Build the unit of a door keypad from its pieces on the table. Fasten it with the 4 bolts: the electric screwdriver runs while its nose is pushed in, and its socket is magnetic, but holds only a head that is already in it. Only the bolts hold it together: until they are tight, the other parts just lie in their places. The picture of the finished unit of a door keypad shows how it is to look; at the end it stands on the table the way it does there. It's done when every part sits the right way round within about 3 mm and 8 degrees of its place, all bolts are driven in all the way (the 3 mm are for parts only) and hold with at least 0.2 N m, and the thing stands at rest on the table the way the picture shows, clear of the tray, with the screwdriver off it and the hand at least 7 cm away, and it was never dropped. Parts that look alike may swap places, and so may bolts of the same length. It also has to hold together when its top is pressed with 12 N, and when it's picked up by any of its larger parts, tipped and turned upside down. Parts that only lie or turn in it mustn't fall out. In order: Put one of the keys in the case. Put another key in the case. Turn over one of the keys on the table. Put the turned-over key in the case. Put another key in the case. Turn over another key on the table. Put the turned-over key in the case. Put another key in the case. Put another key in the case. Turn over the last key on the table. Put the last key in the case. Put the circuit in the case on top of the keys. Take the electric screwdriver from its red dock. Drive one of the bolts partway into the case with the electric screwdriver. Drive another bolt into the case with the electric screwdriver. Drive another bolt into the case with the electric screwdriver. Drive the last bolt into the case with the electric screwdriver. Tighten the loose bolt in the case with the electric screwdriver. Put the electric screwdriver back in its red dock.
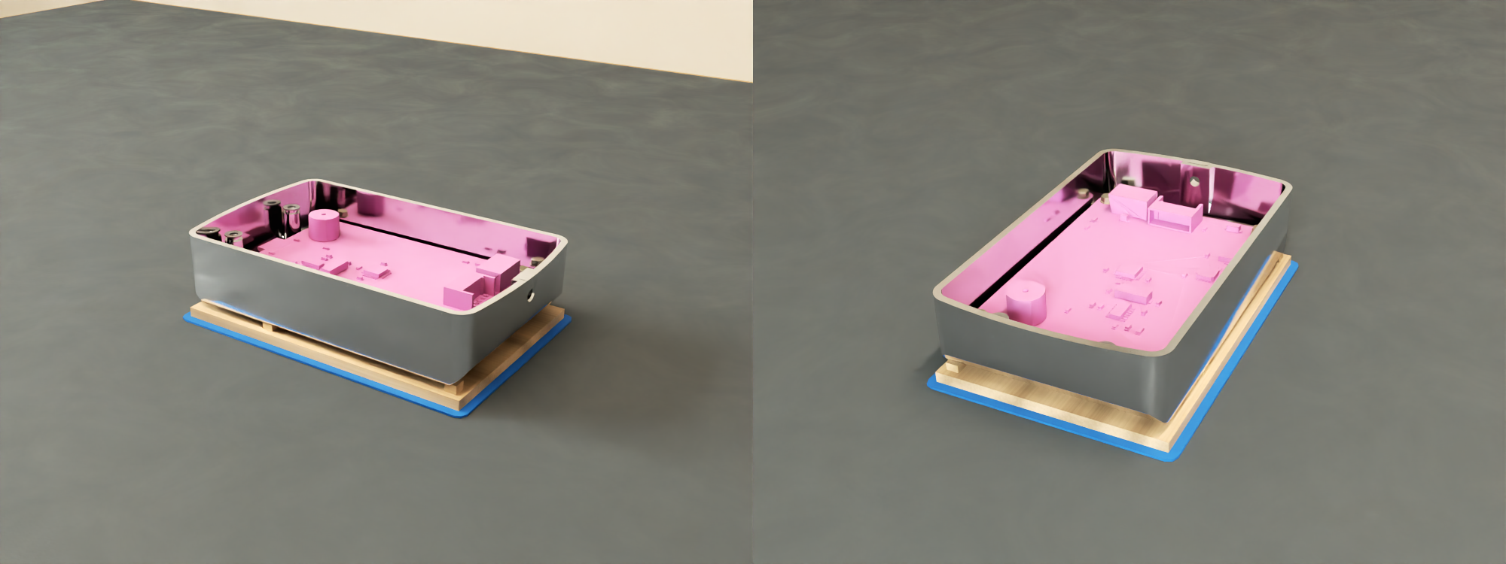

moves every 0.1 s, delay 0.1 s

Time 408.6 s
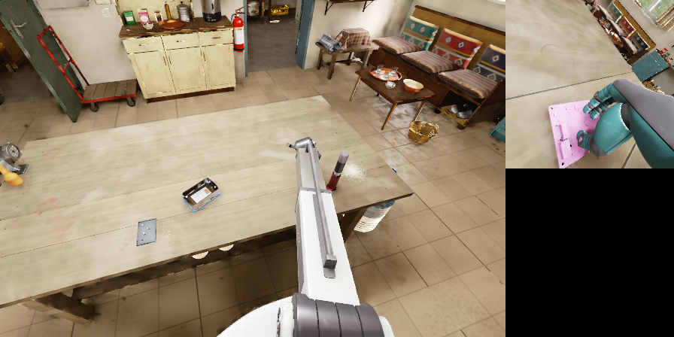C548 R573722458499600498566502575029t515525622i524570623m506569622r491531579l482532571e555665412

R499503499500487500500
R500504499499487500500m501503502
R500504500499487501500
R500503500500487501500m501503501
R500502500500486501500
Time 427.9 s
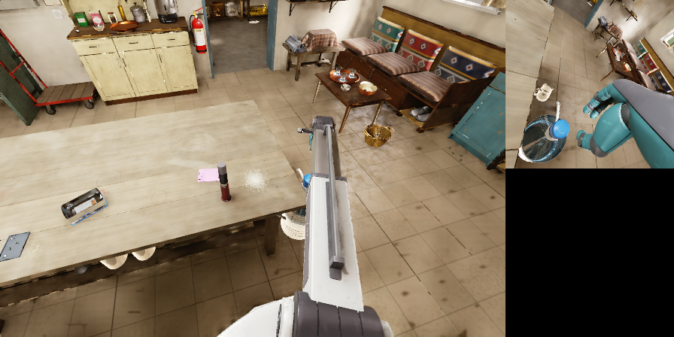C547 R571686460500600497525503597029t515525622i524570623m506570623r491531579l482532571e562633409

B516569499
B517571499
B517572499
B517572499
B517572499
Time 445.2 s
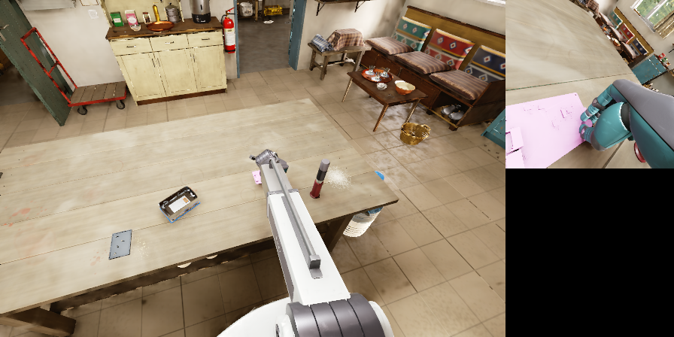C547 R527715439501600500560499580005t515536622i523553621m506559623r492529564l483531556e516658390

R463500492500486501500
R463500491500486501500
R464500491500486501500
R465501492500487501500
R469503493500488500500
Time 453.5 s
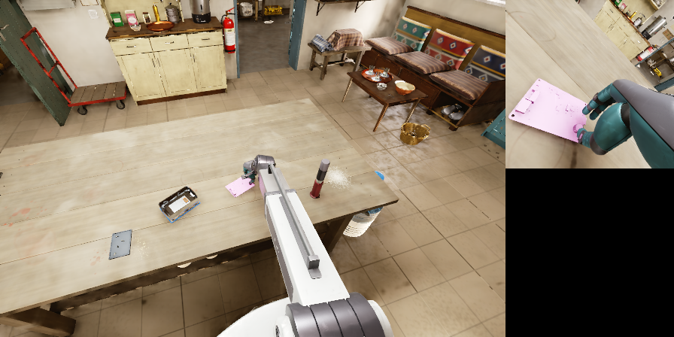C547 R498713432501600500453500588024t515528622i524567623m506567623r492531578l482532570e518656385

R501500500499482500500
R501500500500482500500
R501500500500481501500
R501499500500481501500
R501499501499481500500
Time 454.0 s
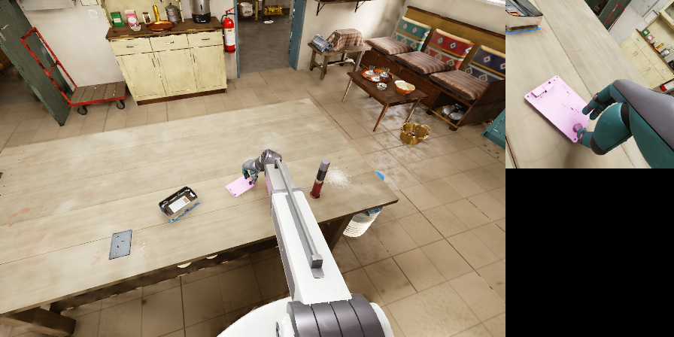C547 R499713432500600500424500565024t515528622i524567623m506567623r492531578l482532570e525656393

R501499501499481500500
R501499501500481500500
R501499500500482500500
R501500500499482500500
R501500501499482500500
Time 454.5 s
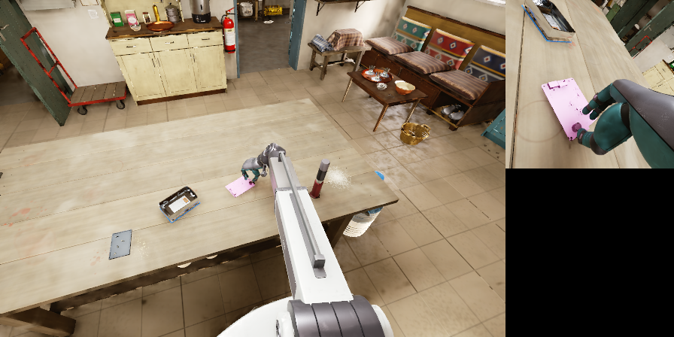C547 R499712432501600501408500538024t515528622i524567623m506567623r492531578l482532570e528655400

R501500501499483500500
R501500501500486500500
R500500500500490500500
R500500500499495500500
R500500501499498500500
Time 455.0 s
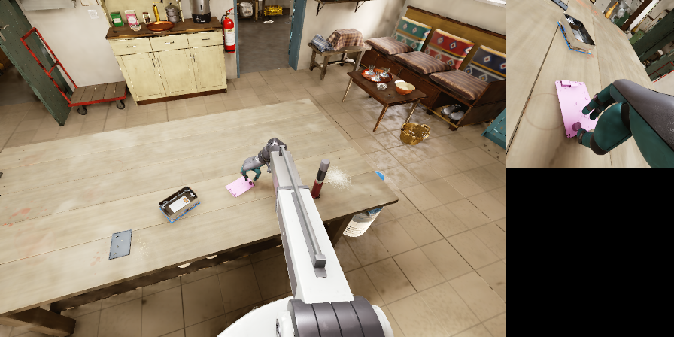C547 R499712432501600500401501511024t515528622i524567623m506567623r492531578l482532570e529656408

hold
hold
R500500500
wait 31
R500504500
R500509500500501500500
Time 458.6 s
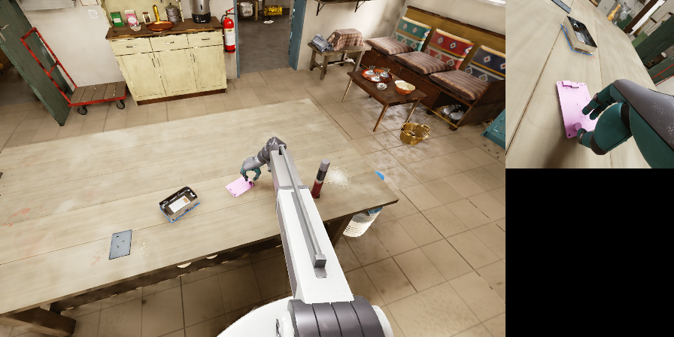C547 R499712432501600500401501510024t515528622i524567623m506567623r492531578l482532570e529656408

R501514500
R501515501500501500500
R501513501
R500510501
R500507500
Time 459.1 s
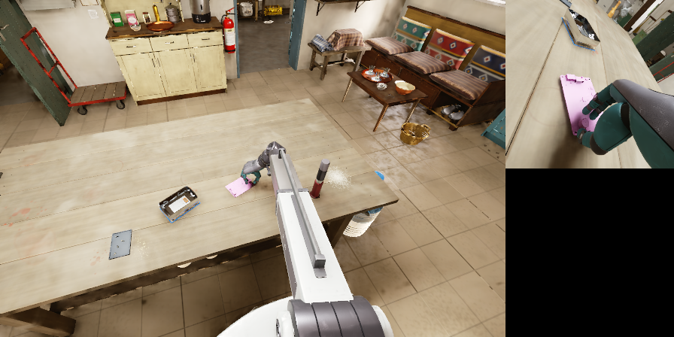C547 R499719432501600500401501512024t515528622i524567623m506567623r492531578l482532570e529661408

R500504500
hold
Rt500502500i500498500m500498500
R500500501t500505500i500495500m500495500
Ri500495500
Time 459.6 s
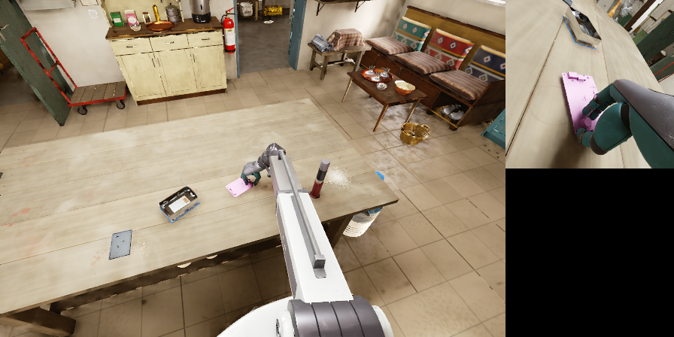C547 R499720432501600500401501512021t515529622i524566623m506566623r492531578l482532570e529663408

Rt500505500i500495499m500495500
Rt500504500i500495499m500495500
Rt500504500m500495500
Rt500499500i500499500m500499500
Rm500501500
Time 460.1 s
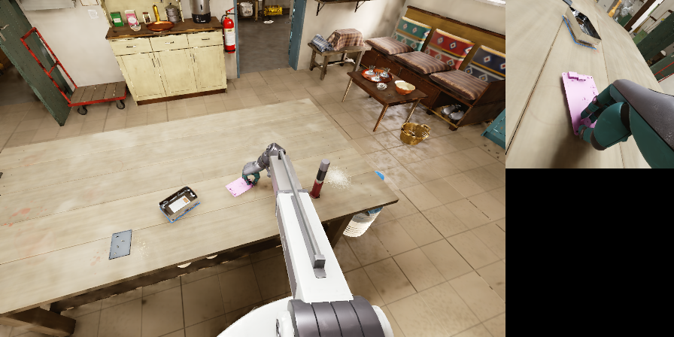C547 R499720432501600500401501512011t515534622i524559622m506560623r492531578l482532570e529663408

Ri500497499
Ri500495499
Rt500502499i499500500m500498499
Rt500508498i499499500m500496499r500500498l501500500
Rt501513496i499496499m499493497r500499496l501499497
Rt501515495i499493498m499492497l502499496
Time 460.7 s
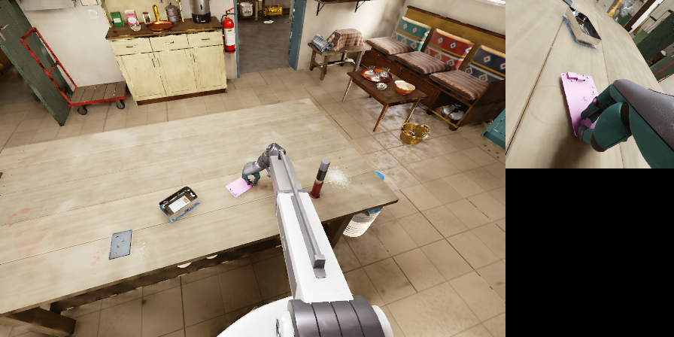C547 R499720432501600500401501512009t515534622i524558622m506560623r492531578l482532570e529663408

Rr500499496l502499496
Rt501514495i498493498m500491497r500499496l502499496
Rr500499496l501499496
Rr500499496l501499496
Rt502515494i499495498r500499496l500500497
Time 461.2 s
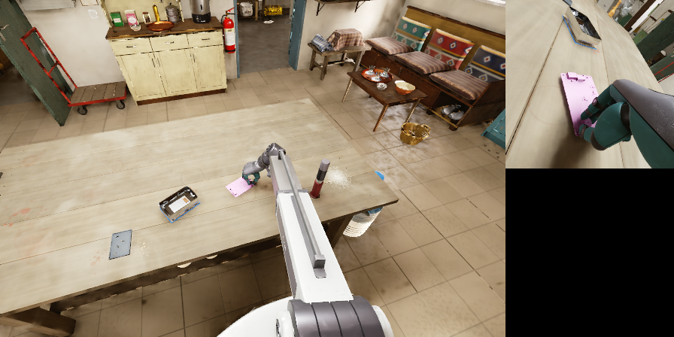C547 R499720432501600500401501512006t515536622i523555621m506559623r492529572l484530563e529663408

Rr500499496l500500498
R500499500r500499496l500500498
R500498500r500499496
R501494500r500500496l500501498
R501490500m500491496
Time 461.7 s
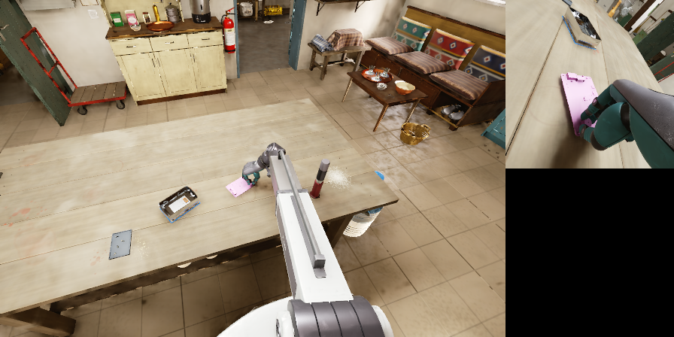C547 R499720432501600500401501512006t515536622i523555621m506559623r492528567l484530558e529662408

R498485500r500500497l500501499
R494482499r500500497
R485480497
R474480494500499501500r500501498
R462484491
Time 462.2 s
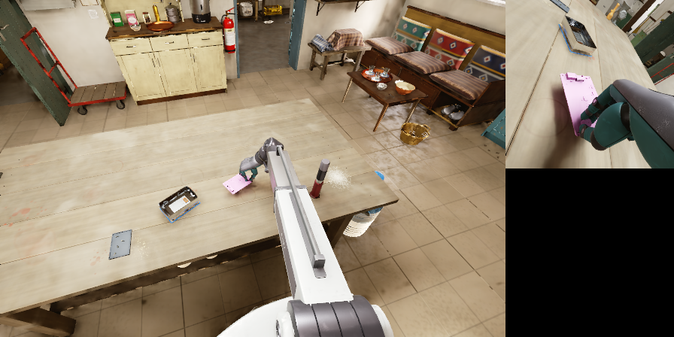C547 R493710430501600500401501511006t515536622i523555621m507559623r492528564l483531556e524654406

R454488490500499501500
R452492489500498501500
R452493489
R452494489500499502500
R451496488500499502500
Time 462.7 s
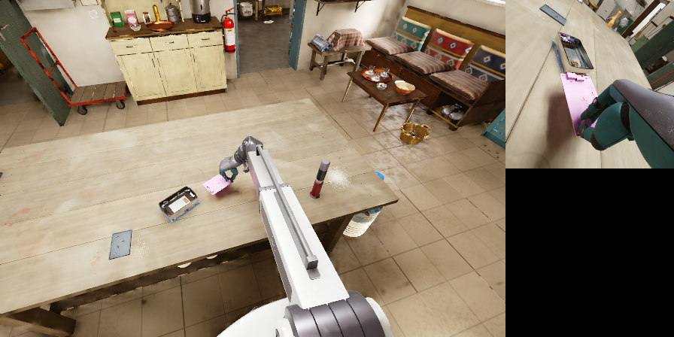C547 R471706425500600500400500509006t515536622i523555621m507559623r492529564l483531556e507650403

R451497488500498502500m499490495
R450498488
R451499488500499502500t501515495
R451501487500498502500
R454503487i499496499
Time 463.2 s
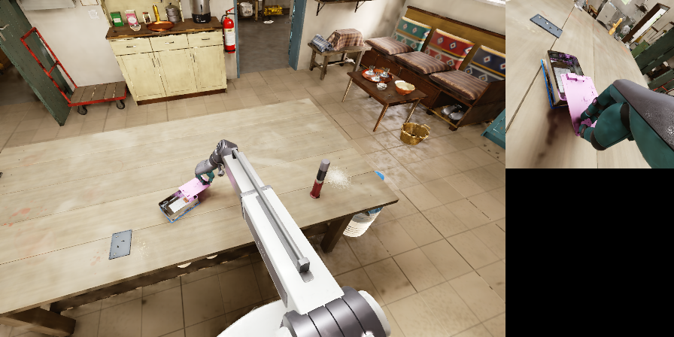C547 R445705418498600500400498506006t515536622i523555621m507559623r492529564l483531556e486650398

R458505488500499501500t501515494
R467505491
R478504494500499501500
R489502497
hold
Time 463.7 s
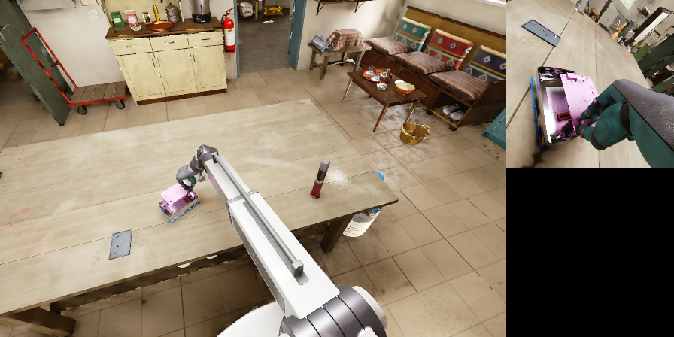C547 R426707413497600500400497504006t515536622i523555621m507559623r492529564l483531556e468652394

R500500500500500501500
hold
hold
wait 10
Rt500514494
hold
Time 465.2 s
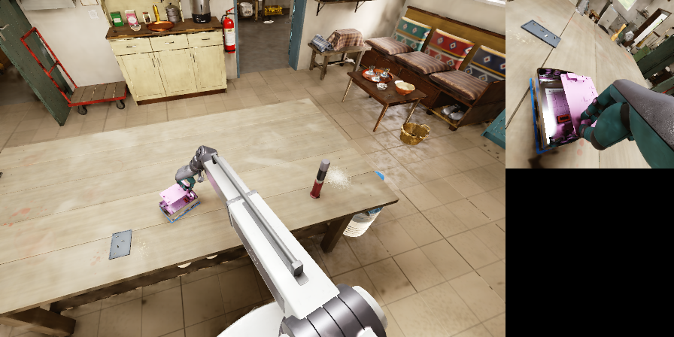C547 R426707413497600500400497504006t515536622i523555621m507559623r492529564l483531556e468652394

hold
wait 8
Ri500496499
Rt501514495
hold
Ri499497499m499489495
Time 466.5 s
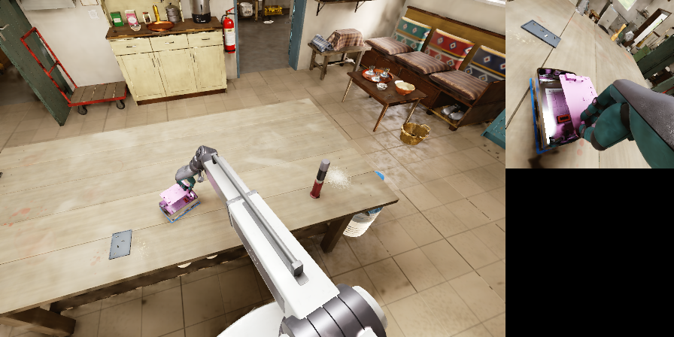C547 R426707413496600500400497504006t515536622i524555621m507559623r492529564l483531556e468652394

hold
hold
hold
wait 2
R502500498
R503500493500501500500
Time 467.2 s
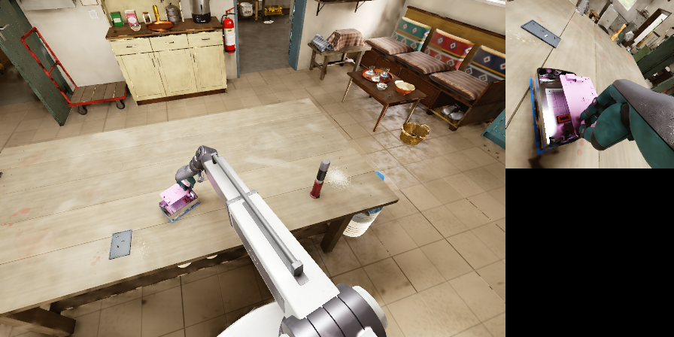C547 R426707413496600500400497504006t515536622i524555621m506559623r492529564l483531556e468652394

R504501487
R505503483
R505505484500501499500
R505506488
R504506493
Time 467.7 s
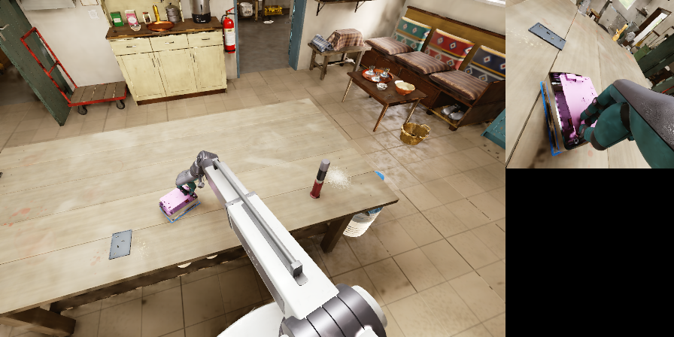C547 R428709407497600500400497505006t515536622i524555621m506559623r492529564l483531556e470653387

R502504497
R501502500
R501501501
hold
hold
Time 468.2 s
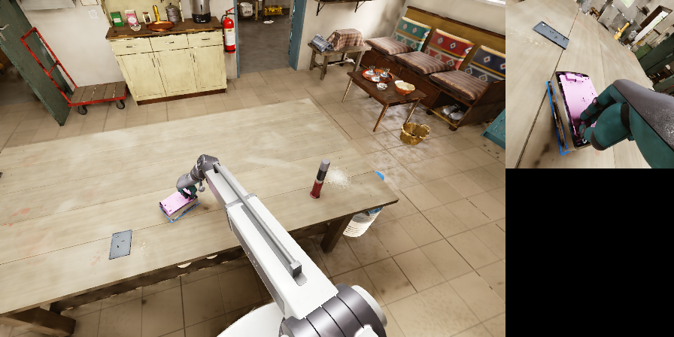C547 R429711405498600500400498506006t515536622i524555621m506559623r492529564l483531556e471655385

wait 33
R501500501499500500500
R501502501499501500500
R501504501m499488494
R500505501
R500506501
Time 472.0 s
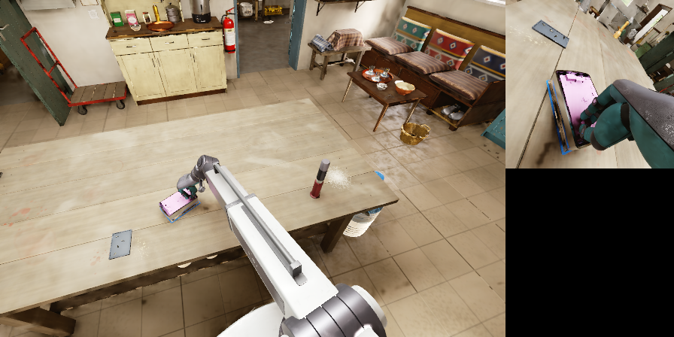C547 R429712405498600500400498507006t515536622i524555621m506559623r492529564l483531556e471656385

R500507501m500489495
R500506501
R501505501
R501505501
R501504501
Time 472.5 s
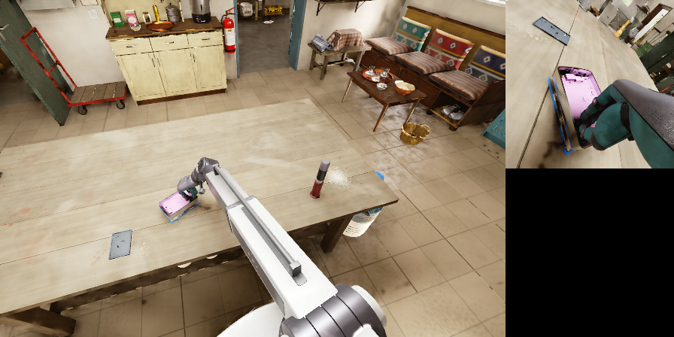C547 R429715405498600500400498507006t515536622i524555621m506559623r492529564l483531556e470659386

R501503501
R502502501500500499500
hold
R501501500
hold
hold
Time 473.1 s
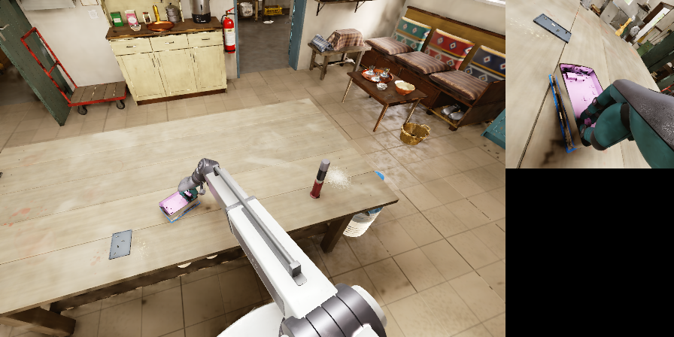C547 R429717405499600500400499507006t515536622i524555621m506559623r492529564l483531556e470660386

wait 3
Rt501513495i499498499m499490495
Rt500506498i500499500m500495498
Rt500499500i501500500m501500500r500500501
Ri500501500m500501500r500500499
Rm500501500r500500499
Rt500499500i499501501m500501500r500500499
Rt500498500i500502501m500502500
Rt500494500i500507502m500506500r500500502l500500502
Rt500493500i500510502m500507500r499501507
Rt500492500i500506501m500506500r499500505l500500508
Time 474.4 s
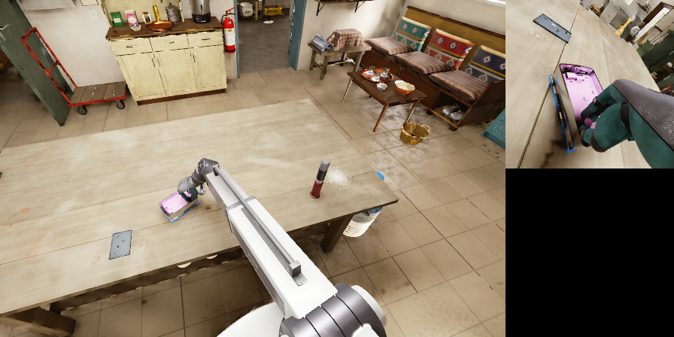C547 R429717405499600500400499507015t515533621i524563623m506565623r492529567l483531558e470660386

Rt501492501r499502509l500500510
Rt501492502i500499500r499502507l499501508
Rt501491502
R502498500r500501502l500501504
R502496500t502489502i500501500m500502500
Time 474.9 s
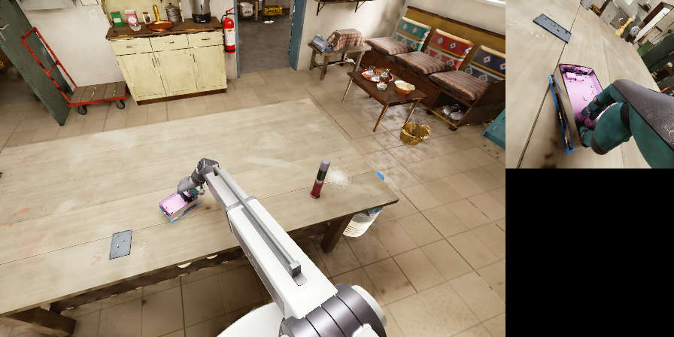C547 R429716405499600500400499506020t514531621i524565623m506568623r491531577l482532568e470659386

R501490501m500499500r500500501l500501502
R499483503t503489502i500502500m500499500l500501502
R491480507t503490501i500503500m500500501
R481481512t501497500m500501500
R471487519t499503500i500503500m500502500
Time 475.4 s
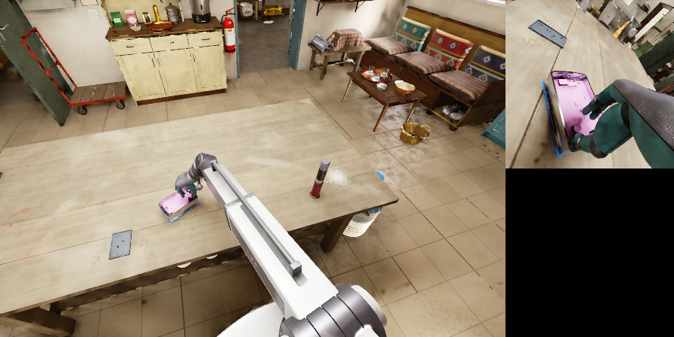C547 R426710407499600500400499507033t516519623i524567623m506568623r491531578l482532570e469654387

R465493525t499506499
R468497523m500502500
R477498517m500501500
R488499508
R496499503
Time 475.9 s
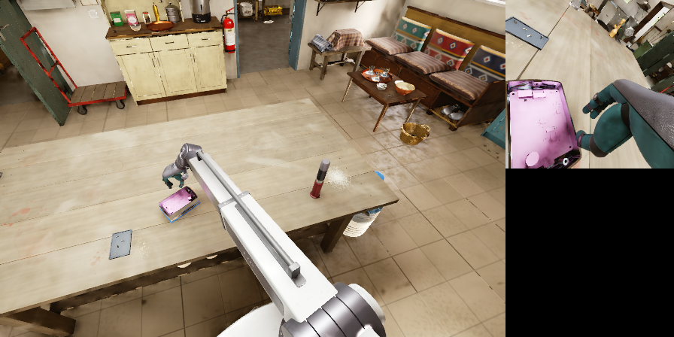C548 R413707414499600499400499506030t516524622i524569623m506570623r491531578l482532570e457652395

R500499501
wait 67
Ri500499500
R505500498t499503500i500495500m500496500
R511501493t499504500m500495500
R521501486500499500500t500504500
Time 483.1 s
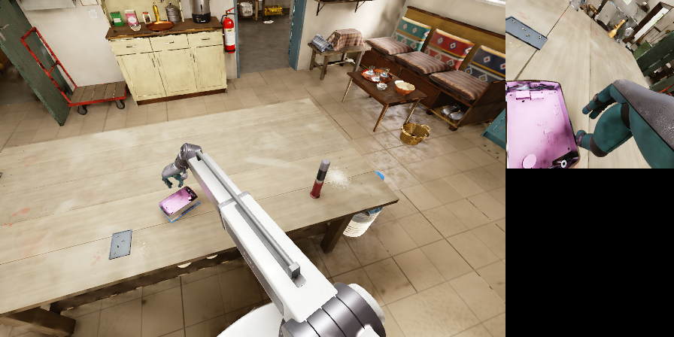C547 R413707416499600500400499507024t515527622i524566623m506567623r491531578l482532570e455652396

R531502480500497499500t500501500i500498500m500499500
R535503478500497499500t501507498i499495499m500496499r500499498l501500499
R532506480500498499500t502515495i499492498m500492497r500499496l501499496
R522509485500498499500t502517494i499491497m500491496l502499496
R512512492t499496502i501505501m500503501r500500501l500501502
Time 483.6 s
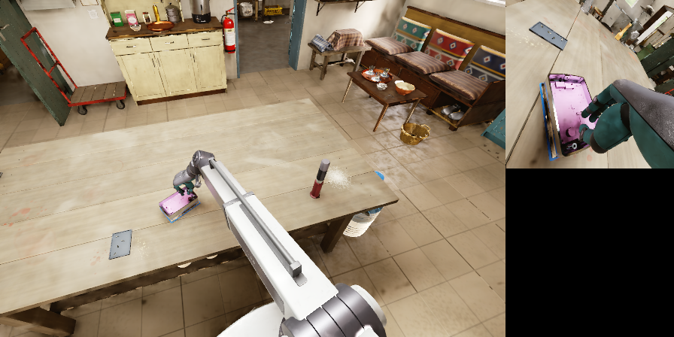C547 R427709406500600501400500503006t516538619i523558622m506560621r491531576l482532568e467653388

R505513498i501508502l500501502
R501512501l500501502
R500511502l500500502
R500509501
R501506501t500499500
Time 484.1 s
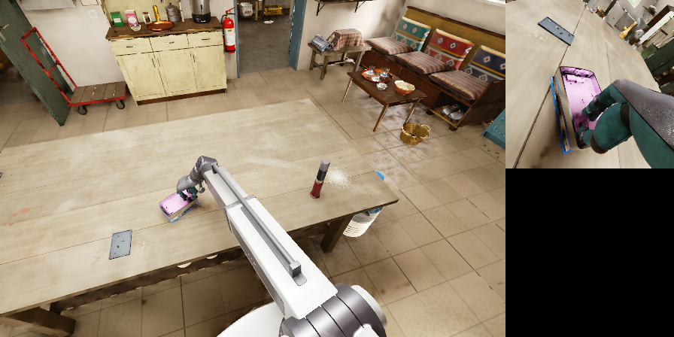C547 R428716405500600500400500502018t515531622i524565623m506564623r491531578l482532570e469658387

R501503501
R501502501
hold
hold
hold
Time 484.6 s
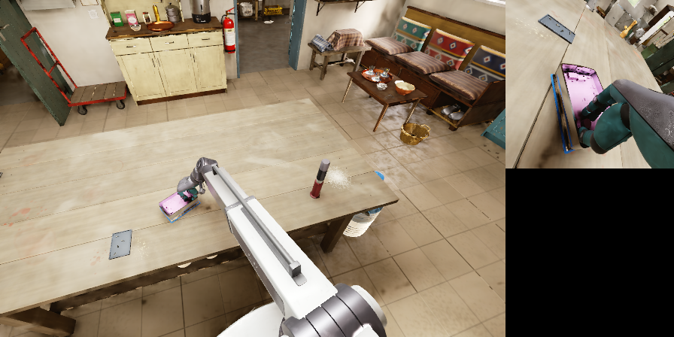C547 R428717405500600500400500502019t515531622i524565623m506564623r491531579l482532570e469659387

hold
hold
hold
hold
hold
hold
hold
hold
Rm500501501
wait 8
Rm501501500
hold
hold
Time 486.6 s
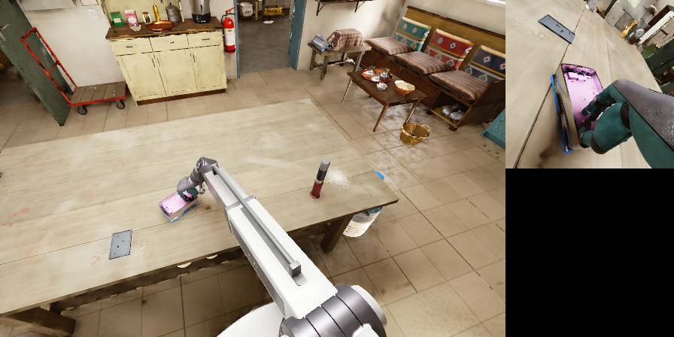C547 R428717405500600500400500502019t515531622i524565623m507564623r491531579l482532570e469659387

hold
Rm500501500
hold
Rm499501500
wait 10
Rm501500501
hold
Ri500497499
Rt500504500i500494499m500496500
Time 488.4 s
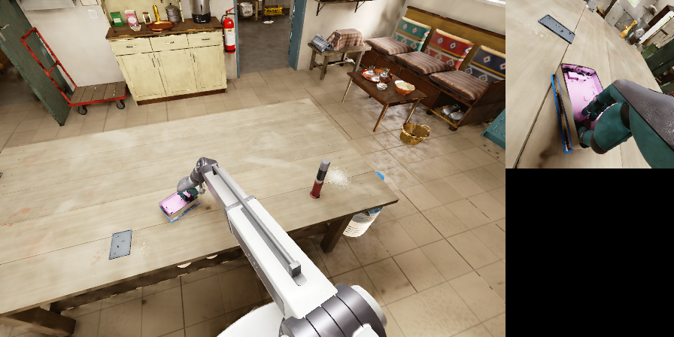C547 R428717405500600500400500502018t515531622i524564623m507564623r491531579l482532570e469659387

Rm500494499
R501500501t500504501i500498500m500494500
Rt500499500i500498499m500499499
Ri500495499
Ri500498500
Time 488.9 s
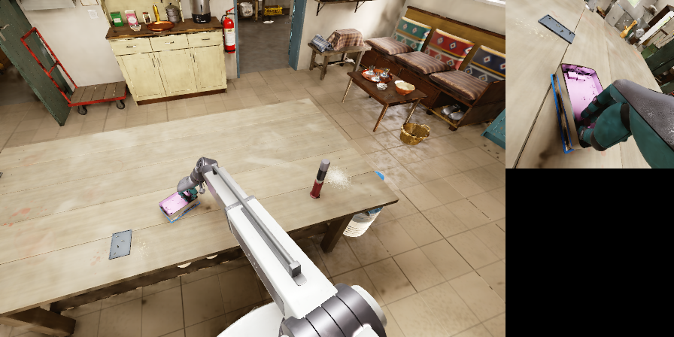C547 R428717405500600500400500502012t515532622i524558622m507561623r491531579l482532570e469659387

Ri500501500
Ri499500500
Ri500496499
hold
Ri500496499
Rt501506499i499499500m499499500r500500499
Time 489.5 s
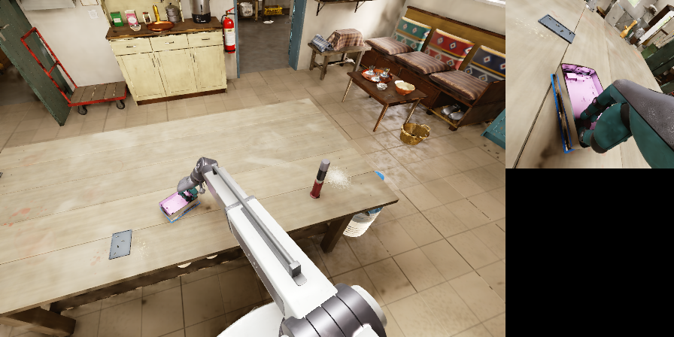C547 R428717405500600500400500502011t515531622i524554621m507561622r491531579l482532570e469659387

Rt501512497i498497499m499496499r500499496l501500497
Rt502516494i498494498m499493497l502499496
Rt501514495r500499496
Rt501514495i499492497m500495498r500499496l501499496
Rr500499496l501499496
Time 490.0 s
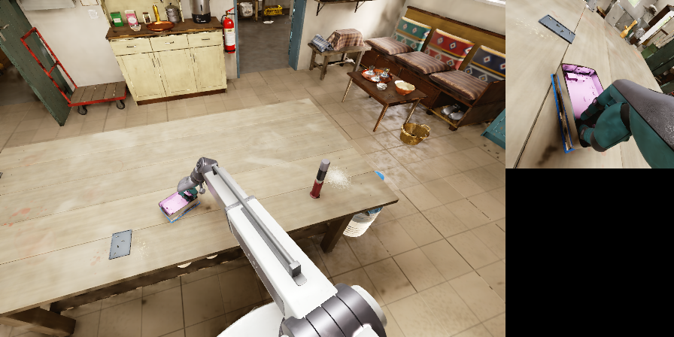C547 R428716405500600500400500502006t515535621i523554621m506559621r491530575l483531566e469659387

Rr500499496l501499496
Ri498494498r500499496l501500496
Rr500499496
Rr500499496l500500498
Rr500499496l500500498
